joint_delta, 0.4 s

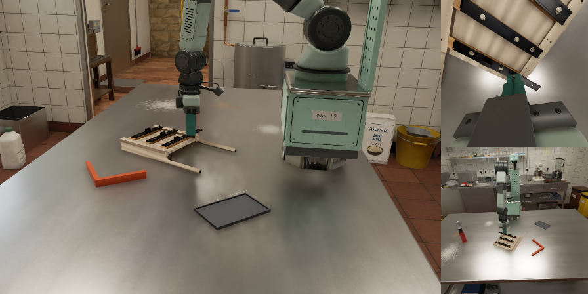R joints -3 50 -5 122 28 9 -43, 386 -40 49, 0 0 -100, 27 -96 0, 5. Camera 167 1158 469, 9 -93 -36, -99 -11 3

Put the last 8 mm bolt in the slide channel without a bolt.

R477505478496585513612501
